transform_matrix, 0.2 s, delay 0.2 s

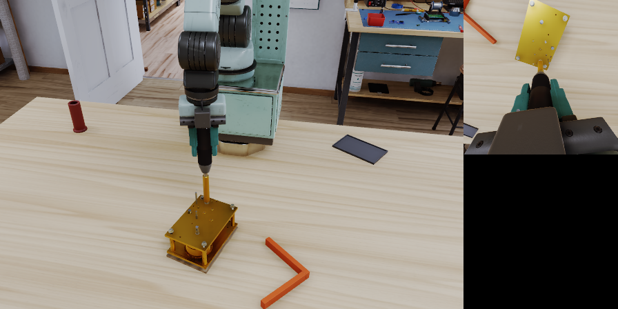R 406 -6 228, 0 0 -100, 25 -97 0, 33. Camera 1126 196 719, -81 -16 -56, -19 98 0
matrix: 0.968 0.250 0.005 0.406 0.250 -0.968 0.003 -0.006 0.005 -0.001 -1.000 0.228; gripper: 0.033

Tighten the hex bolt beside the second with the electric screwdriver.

matrix: 0.968 0.250 -0.003 0.412 0.250 -0.968 0.000 0.024 -0.003 -0.001 -1.000 0.248; gripper: 0.000
